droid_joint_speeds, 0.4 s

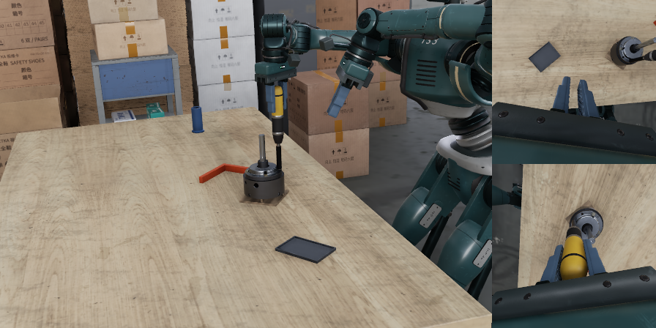R joints 94 23 -77 88 -87 104 -55, 481 -77 253, 0 0 -100, 86 50 0, 31. L joints 134 52 -114 127 -84 70 57, 420 169 293, 42 -11 -90, -26 -96 0, 14. Torso joints 348. Base. Camera 938 1497 660, -21 -92 -32, -97 24 -6

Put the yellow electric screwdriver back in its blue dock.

[0.12, 0.00, -0.08, -0.03, 0.10, -0.03, -0.01, 0.86, 0.01, 0.00, 0.01, 0.00, 0.01, 0.01, 0.00, 0.87, -0.003, 0.000, 0.000, 0.000]
